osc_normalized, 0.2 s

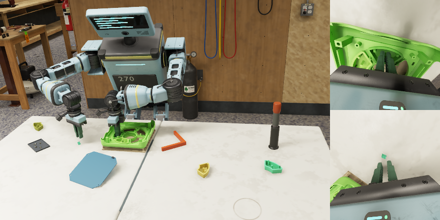R 489 -228 50, 0 1 -100, -50 -87 -1, 14. L 439 -33 30, 0 1 -100, -100 6 0, 5. Base. Camera 1893 494 868, -89 -16 -42, -15 99 -7

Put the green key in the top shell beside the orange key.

[0.000, 0.000, 0.000, 0.000, 0.000, 0.000, 0.75, 0.000, 0.000, 0.000, -0.003, -0.002, 0.000, 0.63, 0.000, 0.000, 0.000]
